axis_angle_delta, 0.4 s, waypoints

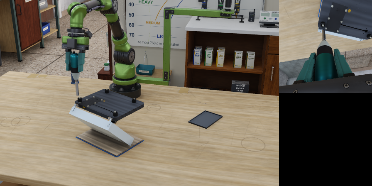R 504 -46 321, 27 0 -96, 1 100 0, 39. Camera 1824 575 840, -88 -24 -40, -26 97 -1

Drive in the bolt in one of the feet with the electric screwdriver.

position: -1.2 0.0 -0.2; gripper: 2.9
